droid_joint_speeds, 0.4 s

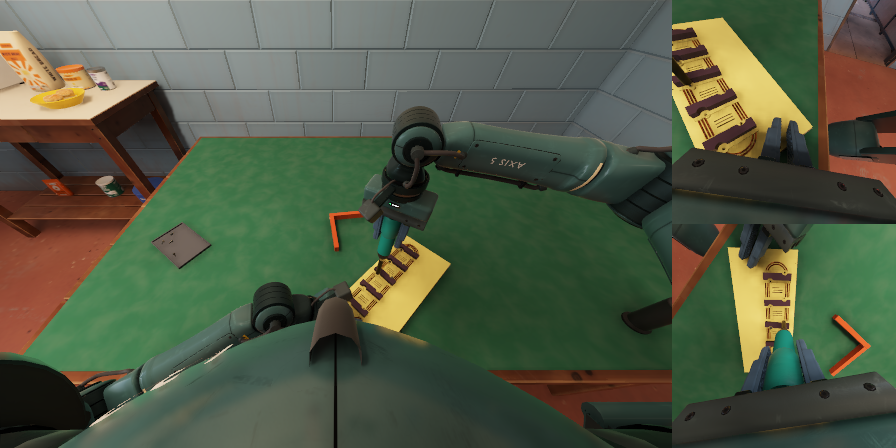R joints 86 36 -84 115 -92 95 -71, 391 -105 165, 1 0 -100, 51 86 1, 35. L joints 10 27 -54 126 -132 63 -29, 249 -61 29, 0 -77 -64, -100 1 0, 10. Torso joints 349. Base. Head 0 48. Camera 108 0 515, 67 0 -74, 0 -100 0

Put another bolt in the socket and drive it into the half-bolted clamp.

[0.00, 0.01, 0.00, 0.02, 0.00, 0.00, 0.01, 0.99, 0.00, 0.00, 0.00, 0.00, 0.00, 0.00, 0.00, 0.91, 0.000, 0.000, 0.000, 0.000, 0.00, 0.00]
